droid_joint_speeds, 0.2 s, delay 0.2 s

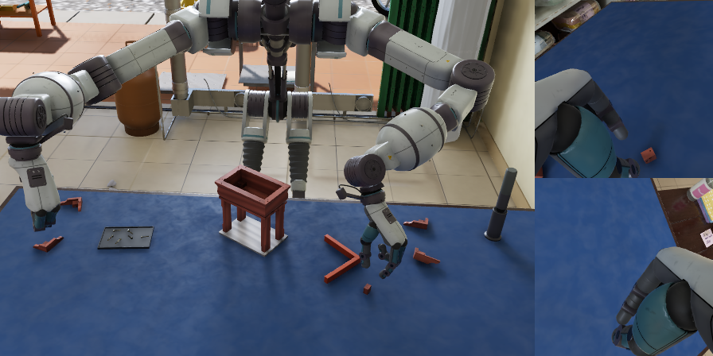R joints 106 38 -53 51 62 -93 -32, 906 -484 1033, -28 -36 -89, 76 48 -43, 0, tips 21 46 153, 25 71 155, 8 55 93. L joints 104 53 -95 102 43 -77 118, 792 305 831, 14 -18 -97, -58 -81 7, 16, tips 21 -32 153, 23 -83 155, 9 -54 93. Torso joints 436. Base. Camera 1868 103 1803, -83 -6 -55, -7 100 0

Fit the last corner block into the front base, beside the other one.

[0.00, 0.00, 0.00, 0.00, 0.00, 0.00, 0.00, 1.00, 0.000, 0.000, 0.000, 0.000, 0.000, 0.000, 0.000, 0.000, 0.000, -0.05, -0.10, -0.01, -0.13, -0.03, -0.01, 0.05, 0.96, -0.009, 0.048, 0.015, -0.011, -0.060, 0.015, 0.000, -0.004, 0.023, 0.000, 0.000, 0.000, 0.00]
